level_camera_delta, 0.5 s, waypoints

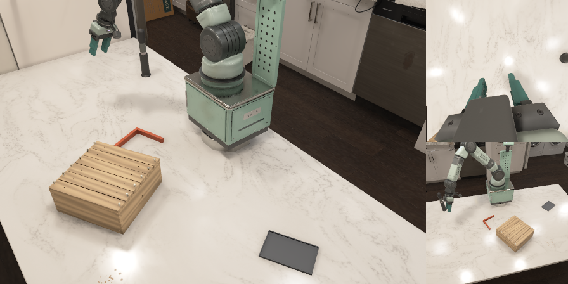R -464 677 1454, -38 92 7, 56 17 81, 50. Camera 913, 0 62 78, 100 0 0

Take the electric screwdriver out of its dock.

R573473650487549474505
